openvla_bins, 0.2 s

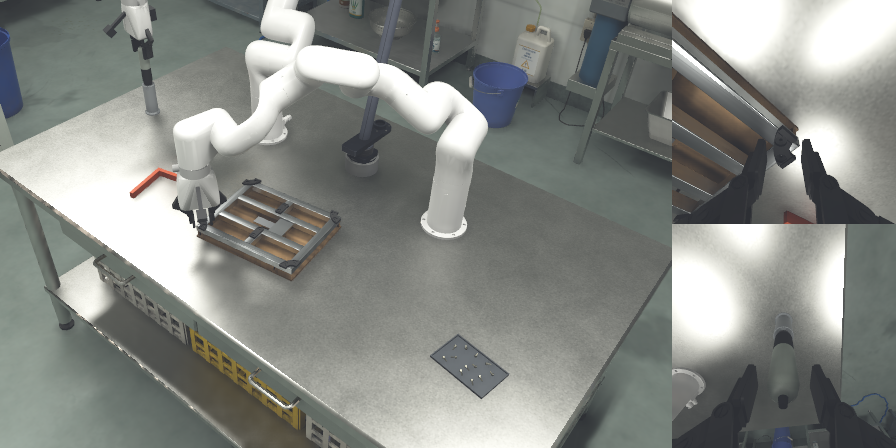R -596 -541 2110, -3 75 66, -65 -52 55, 56. L -347 -19 1772, -2 74 67, -97 15 -20, 37. Camera 1989, 3 -75 -66

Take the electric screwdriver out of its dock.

127 135 134 128 128 128 161 127 115 125 128 128 128 107
